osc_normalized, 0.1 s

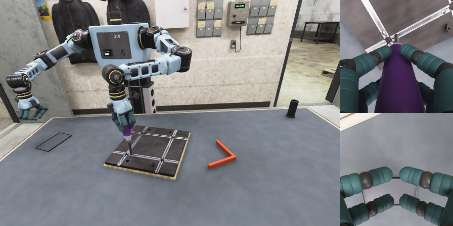R 444 -351 106, 0 0 -100, -100 8 0, 6, tips 19 -11 109, 19 11 109, -19 11 109, -19 -11 109. L 503 227 167, -3 2 -100, 49 87 1, 7, tips 21 11 129, 19 -13 130, -19 -6 128, -19 9 128. Base. Camera 1052 589 548, -85 -26 -46, -27 96 -5

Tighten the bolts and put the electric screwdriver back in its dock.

[0.000, 0.000, 0.000, 0.000, 0.000, 0.000, 0.89, 0.000, 0.000, 0.000, 0.000, 0.000, 0.000, 0.000, 0.000, 0.000, 0.000, 0.000, 0.000, 0.005, -0.001, -0.005, 0.000, 0.000, 0.000, 1.00, 0.000, 0.000, 0.000, 0.000, 0.000, 0.000, 0.000, 0.000, 0.000, 0.000, 0.000, 0.000, 0.000, 0.000, 0.000]
